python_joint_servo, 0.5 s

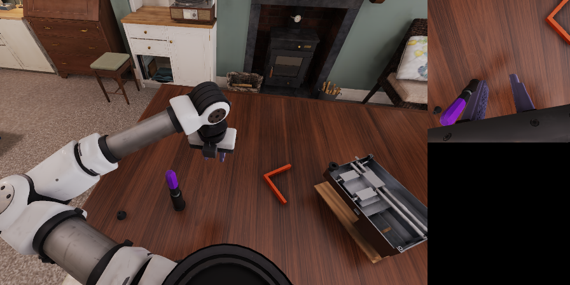R joints -80 87 75 137 90 96 -55, 597 72 247, 19 -1 -98, -1 -100 1, 34. Torso joints 672. Base. Head 10 48. Camera 248 13 702, 66 11 -74, 17 -99 0
arm.servo_j([-1.398, 1.518, 1.306, 2.385, 1.569, 1.674, -0.958])
arm.gripper.move(0.034)
torso.move(0.672)
base.move(0.000, 0.000, 0.000)
head.move(0.169, 0.839)

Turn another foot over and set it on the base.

arm.servo_j([-1.678, 1.546, 1.375, 2.301, 1.471, 1.708, -0.620])
torso.move(0.690)
